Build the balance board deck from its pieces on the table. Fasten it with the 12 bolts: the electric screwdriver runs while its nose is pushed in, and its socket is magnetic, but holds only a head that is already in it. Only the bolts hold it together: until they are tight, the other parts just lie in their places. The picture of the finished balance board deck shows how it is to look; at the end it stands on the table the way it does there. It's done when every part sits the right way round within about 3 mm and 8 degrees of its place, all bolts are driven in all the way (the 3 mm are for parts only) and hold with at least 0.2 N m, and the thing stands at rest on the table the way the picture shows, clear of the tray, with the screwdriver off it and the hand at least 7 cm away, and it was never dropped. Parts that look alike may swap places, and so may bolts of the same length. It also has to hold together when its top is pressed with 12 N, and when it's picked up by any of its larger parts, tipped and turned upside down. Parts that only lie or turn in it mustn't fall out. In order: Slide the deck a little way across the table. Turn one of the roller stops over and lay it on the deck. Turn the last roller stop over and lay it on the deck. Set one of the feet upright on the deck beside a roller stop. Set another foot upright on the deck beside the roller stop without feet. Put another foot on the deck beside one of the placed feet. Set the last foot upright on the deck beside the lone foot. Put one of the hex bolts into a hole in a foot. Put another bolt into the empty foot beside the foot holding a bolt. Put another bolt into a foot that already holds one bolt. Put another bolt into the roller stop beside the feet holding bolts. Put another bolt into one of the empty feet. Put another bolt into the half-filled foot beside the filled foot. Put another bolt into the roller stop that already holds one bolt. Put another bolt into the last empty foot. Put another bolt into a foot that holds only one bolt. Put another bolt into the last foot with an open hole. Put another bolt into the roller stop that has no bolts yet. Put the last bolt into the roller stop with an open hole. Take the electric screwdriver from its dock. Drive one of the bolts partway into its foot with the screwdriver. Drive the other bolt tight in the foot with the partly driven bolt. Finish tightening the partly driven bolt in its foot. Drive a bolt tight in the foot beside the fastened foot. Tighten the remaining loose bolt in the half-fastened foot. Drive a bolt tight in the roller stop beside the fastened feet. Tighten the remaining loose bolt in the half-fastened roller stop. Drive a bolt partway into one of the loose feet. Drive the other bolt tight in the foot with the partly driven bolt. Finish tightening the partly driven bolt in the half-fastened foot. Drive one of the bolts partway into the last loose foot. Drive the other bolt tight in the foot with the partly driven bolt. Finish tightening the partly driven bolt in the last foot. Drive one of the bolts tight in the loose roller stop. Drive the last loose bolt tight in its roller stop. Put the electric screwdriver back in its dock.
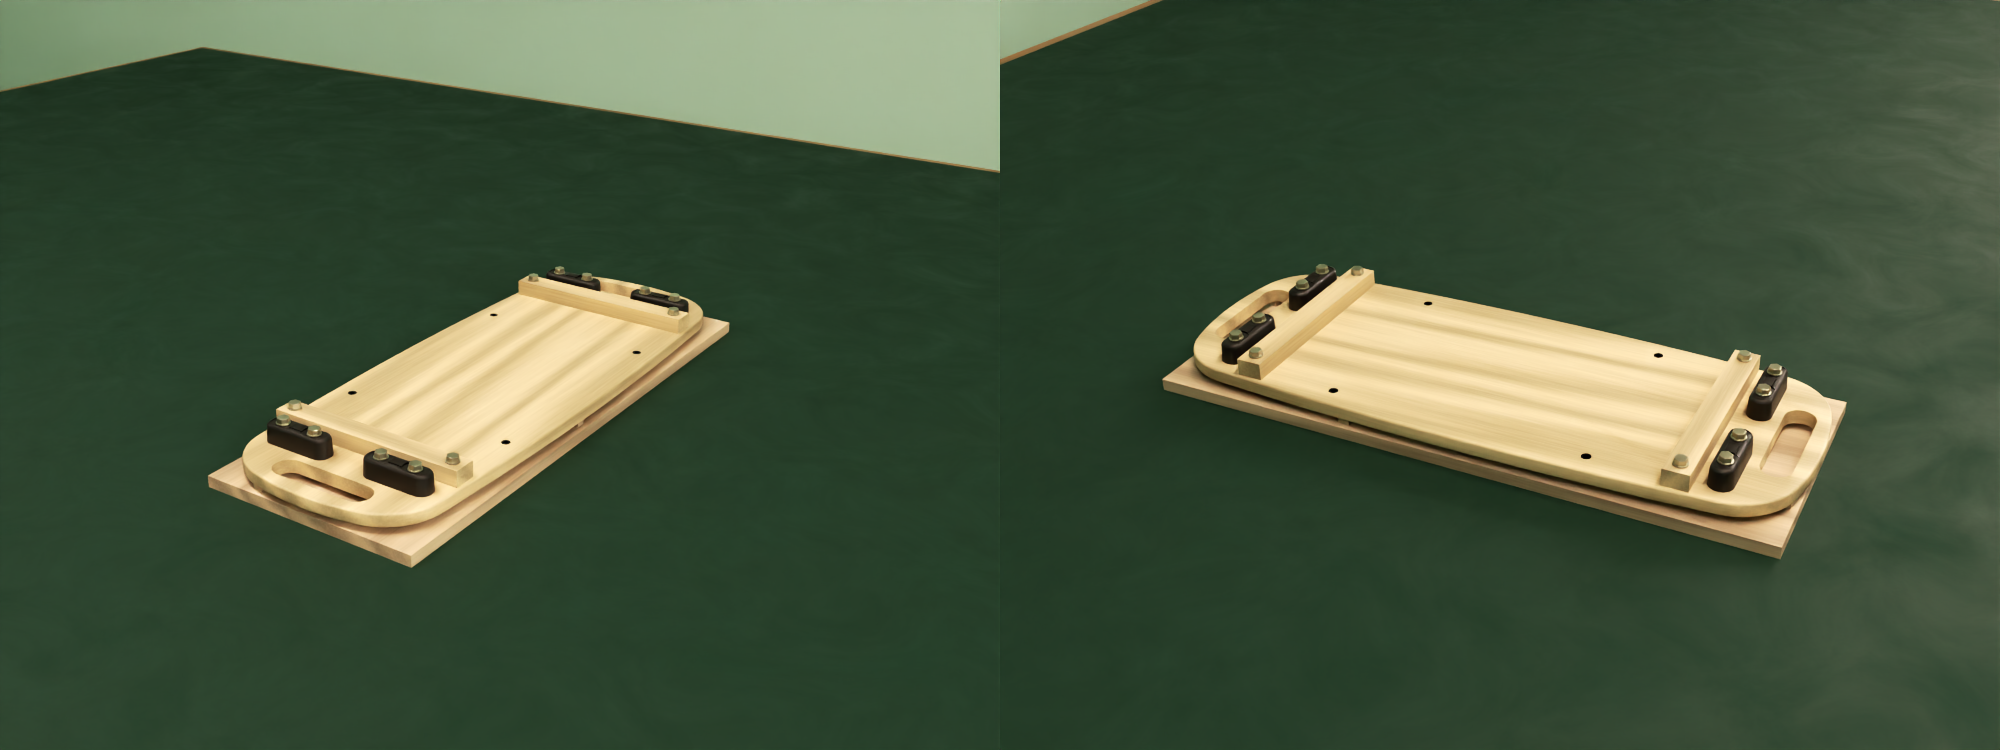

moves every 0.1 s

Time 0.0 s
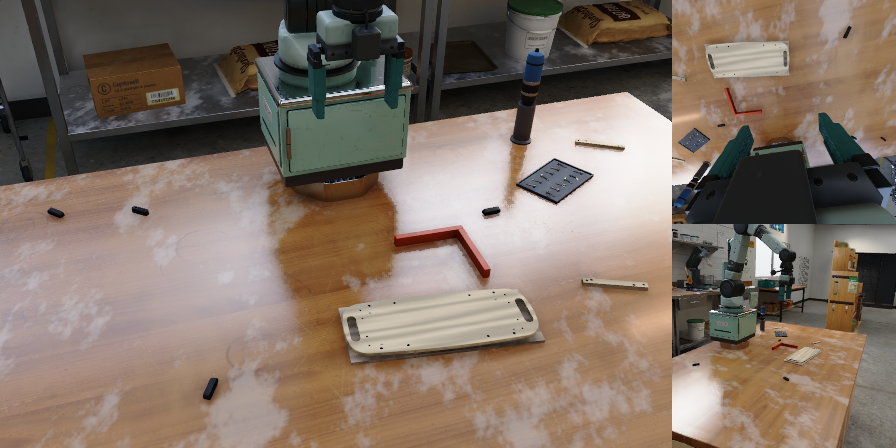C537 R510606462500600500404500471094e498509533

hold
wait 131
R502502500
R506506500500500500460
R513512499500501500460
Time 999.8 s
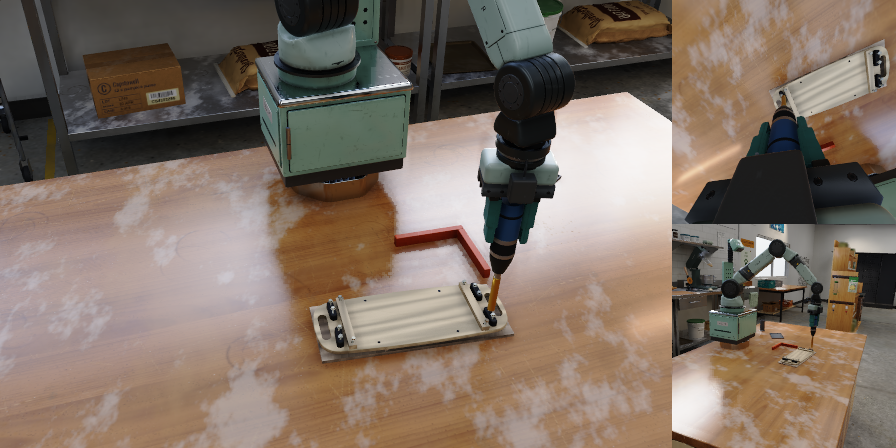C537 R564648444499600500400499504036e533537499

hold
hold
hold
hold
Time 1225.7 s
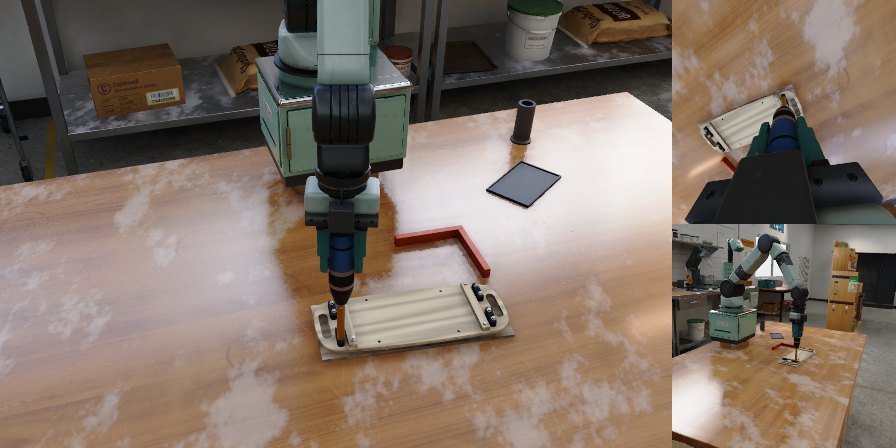C537 R505652433500600497400500504036e504534491

R500504501
hold
R500504501
hold
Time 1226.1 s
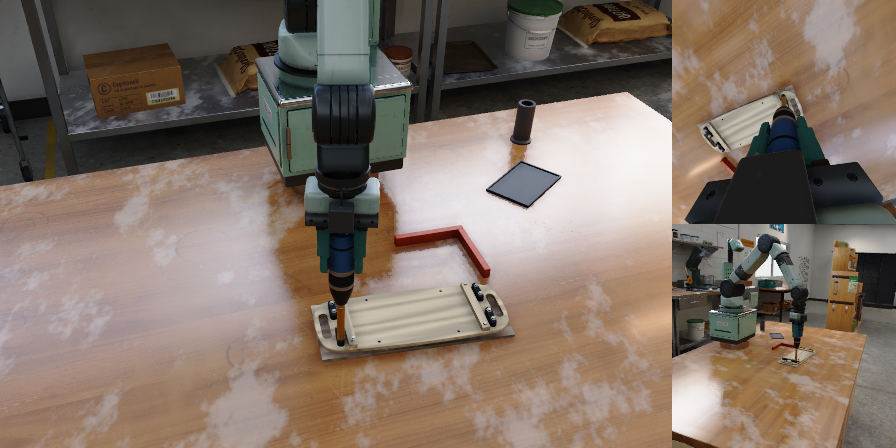C537 R505652433500600497400500504036e504534491

R500505501
hold
hold
R500504501
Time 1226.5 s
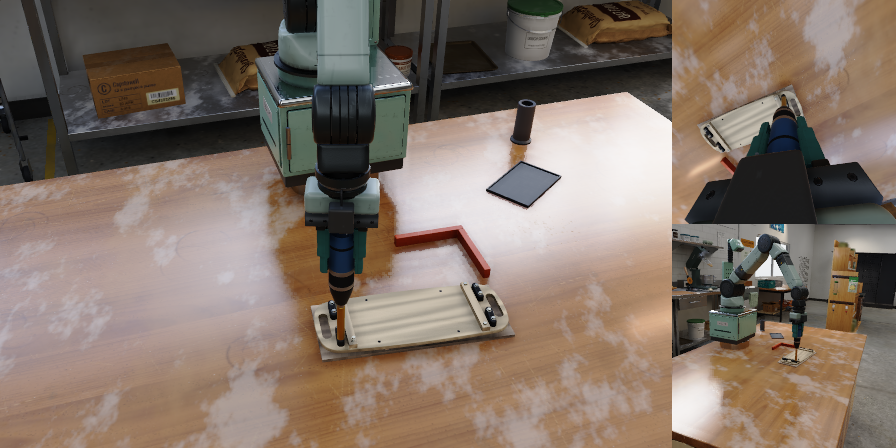C537 R505652433500600497400500504036e504534491

hold
hold
hold
hold
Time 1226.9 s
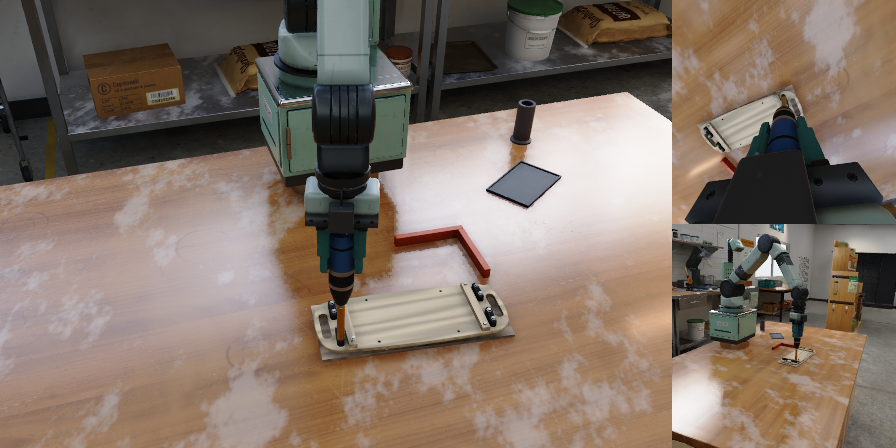C537 R505652433500600497400500504036e504534491

hold
hold
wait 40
R500503501
R500501501
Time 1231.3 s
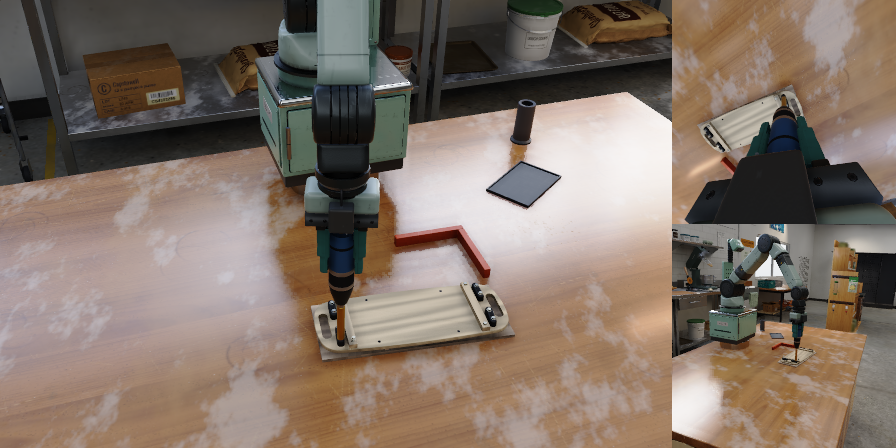C537 R505652433500600497400500504036e504534491

R499499503499500498500
R495499507496500495500
R490501510493500491500
R486503513491500488500
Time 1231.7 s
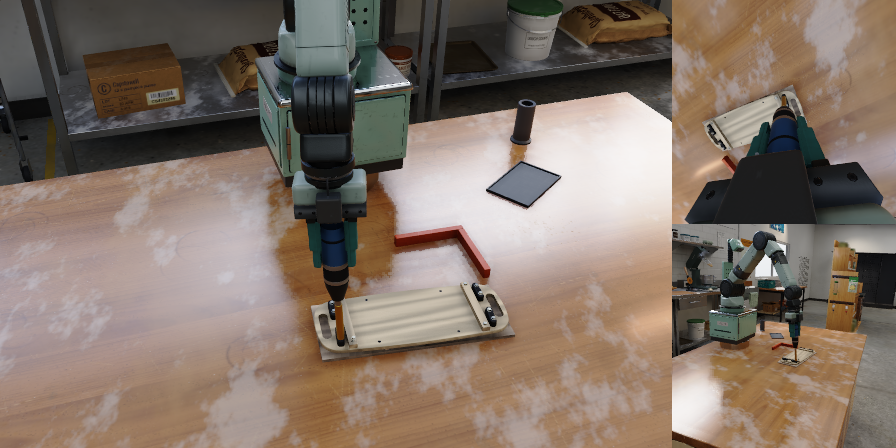C537 R502652436508599489400509504036e498531493

R484503515490500487500
R484504517490500488500
R485505516491500489500
R486506515492500489500
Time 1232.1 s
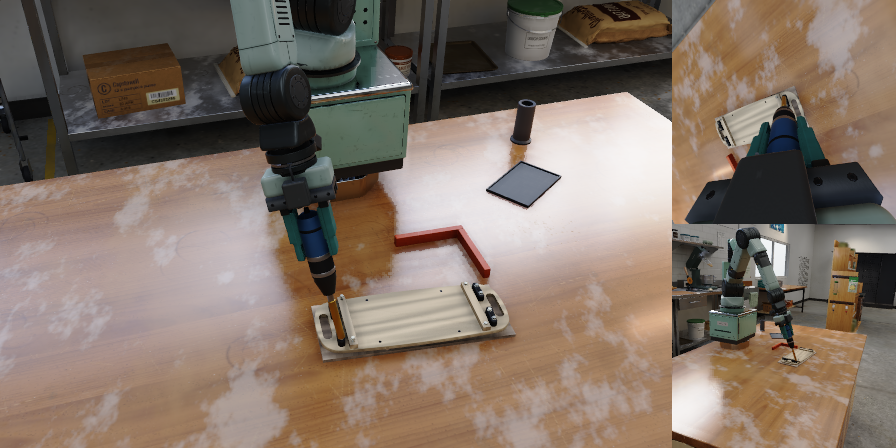C537 R496653442525593472404526501036e473529499

R489503512494499491500
R494499507497499495500
R500494500500499500500
R505489495504500504500
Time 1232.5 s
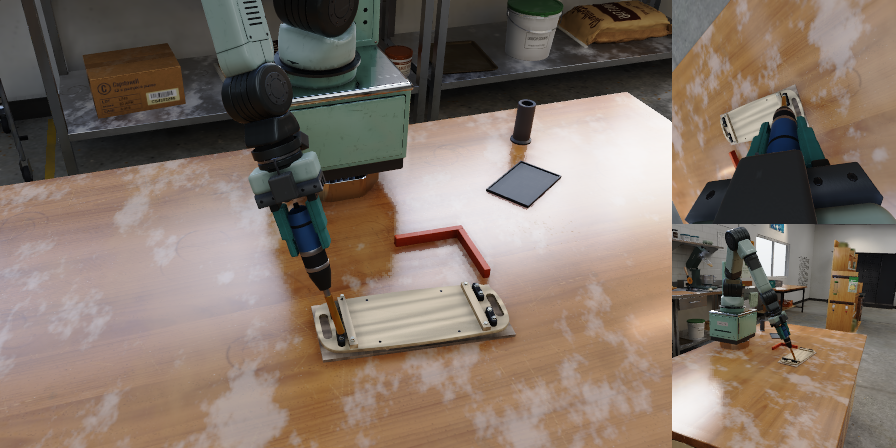C537 R495653444530590469405531499036e459532503

R507487493506500506500
R506490494504500505500
R505494495504500505500
R507495494506500506500
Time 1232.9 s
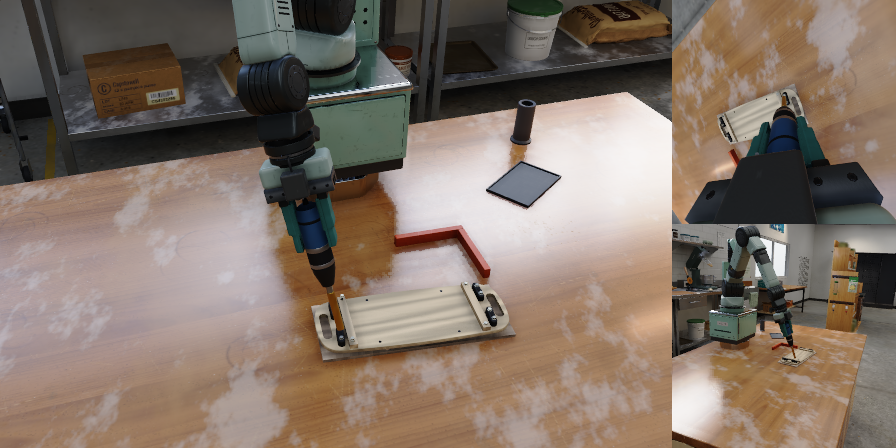C537 R497650442524594476403525501036e474527501

R511495491508500509500
R513495488511500511500
R513495486511500512500
R511495487510500511500
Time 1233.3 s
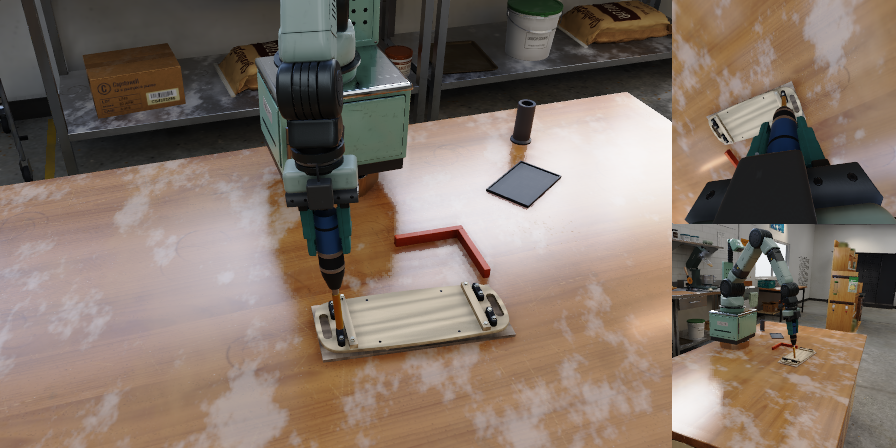C537 R502648437508599491400508504036e494528497

R509496490508500509500
R506497493505500506500
R503499496502501503500
hold
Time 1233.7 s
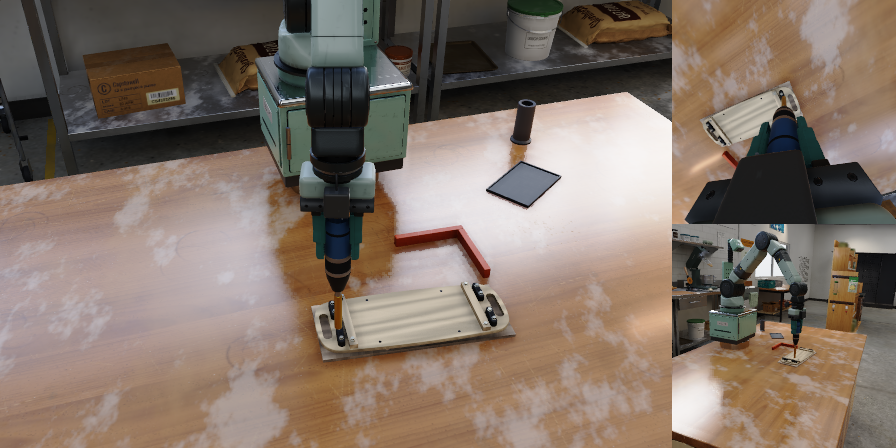C537 R504647434500600498400501505036e502531494

hold
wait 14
R500499501
R500501504
R501502506
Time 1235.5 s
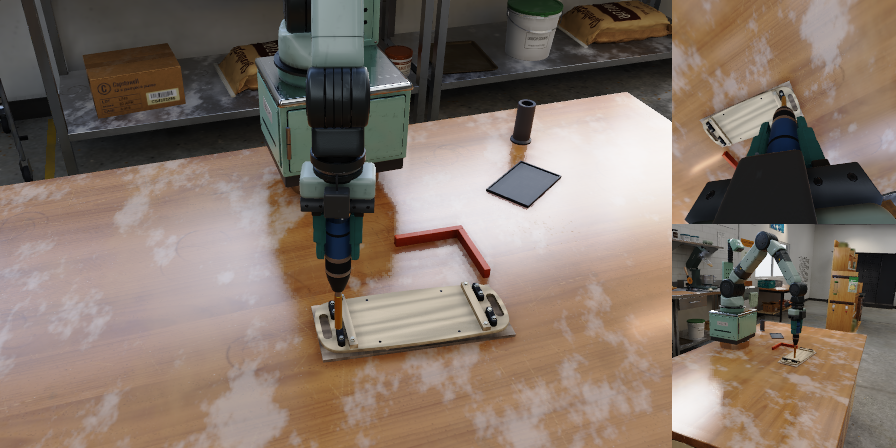C537 R504648434501600498400501505036e502531494

R501502507
R501502508
hold
R501500502
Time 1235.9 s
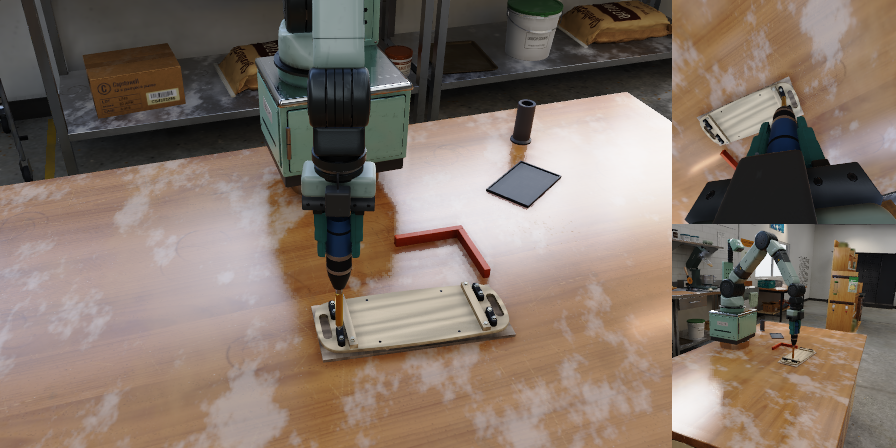C537 R504649437501600498400501505036e502530494

R500499500501500500500
R500499500
hold
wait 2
R500499499
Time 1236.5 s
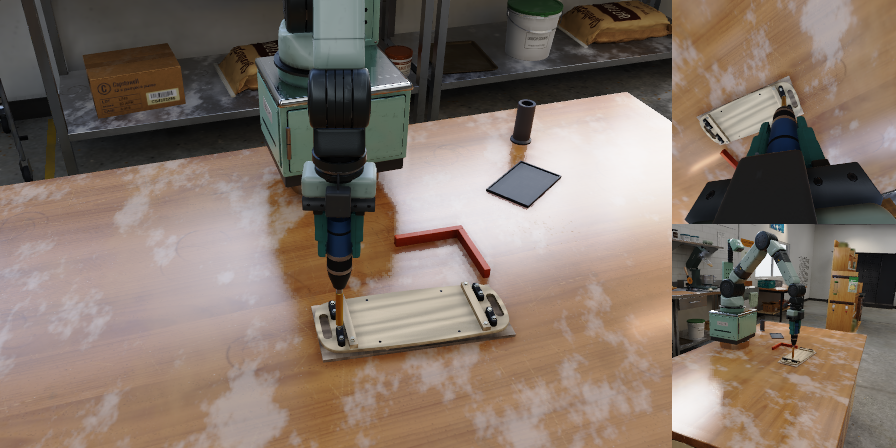C537 R505649437501600499400501505036e503530494

R500499498
hold
R499499499
hold
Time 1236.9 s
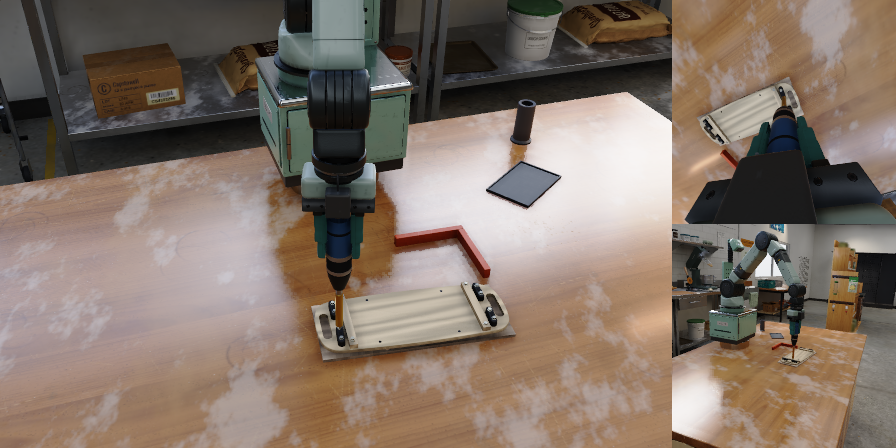C537 R504649437501600499400501505036e502531494

hold
hold
hold
hold
R501498500
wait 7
R500500499
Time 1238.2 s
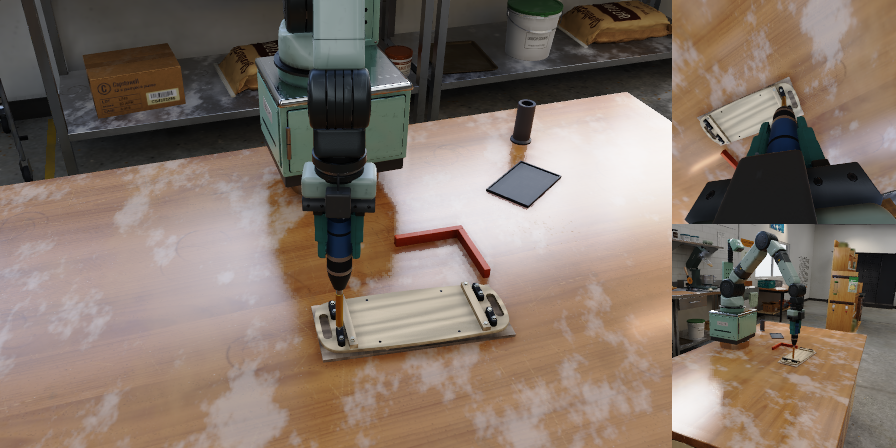C537 R505649437501600499400501505036e503531494

hold
R500501500
hold
hold
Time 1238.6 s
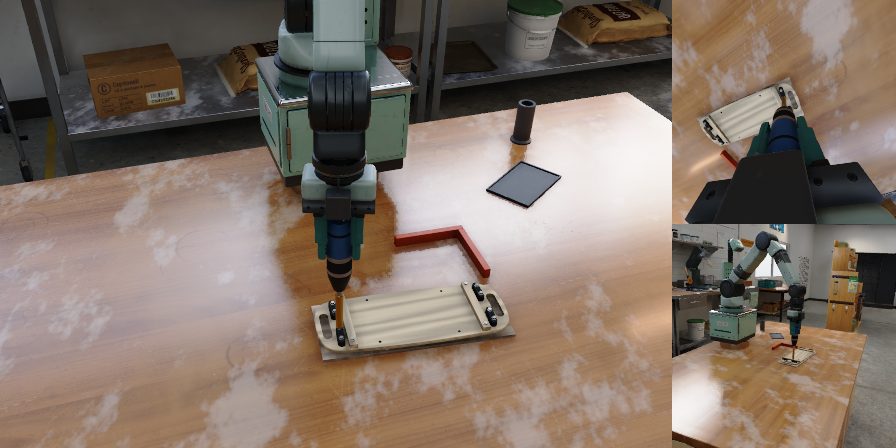C537 R505650437501600499400501505036e503531493

R500500500
hold
R500500500
hold
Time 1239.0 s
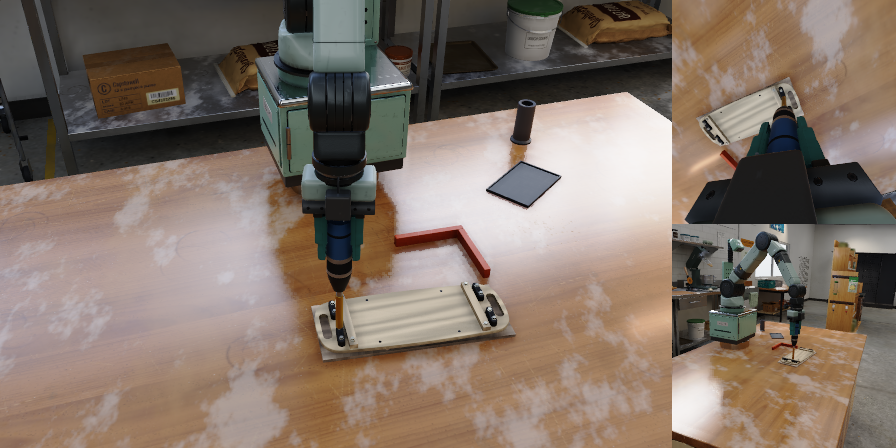C537 R504650437501600499400501505036e503531493

R500500499
hold
hold
R500499500
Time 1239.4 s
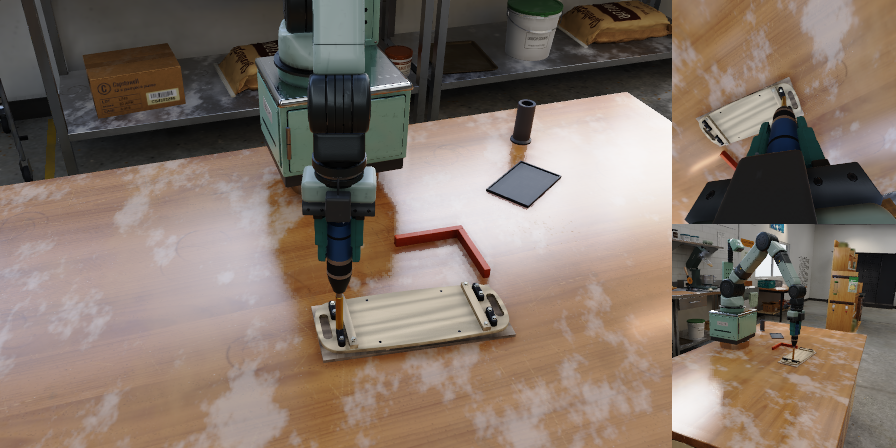C537 R505650437501600499400501505036e503531493

hold
hold
hold
hold
